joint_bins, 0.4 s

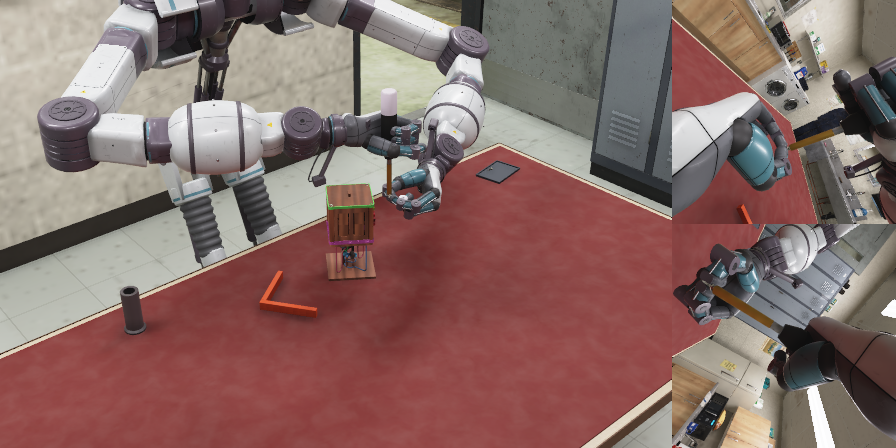R joints 97 52 -85 112 22 2 -32, 775 -4 416, 91 42 -2, -42 91 0, 0, tips 47 76 128, 29 49 83, 7 48 82. L joints 78 47 -81 103 11 8 151, 701 -38 260, -16 -99 0, -97 15 17, 0, tips 24 -50 133, 28 -65 135, 9 -54 86. Torso joints 492. Base. Camera 1909 -1137 1180, -67 53 -51, 63 78 -2

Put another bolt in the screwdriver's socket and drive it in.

126 128 129 127 127 128 127 0 128 128 128 128 128 128 128 128 128 128 128 128 128 128 128 128 0 128 128 128 128 128 128 128 128 128 128 128 128 128
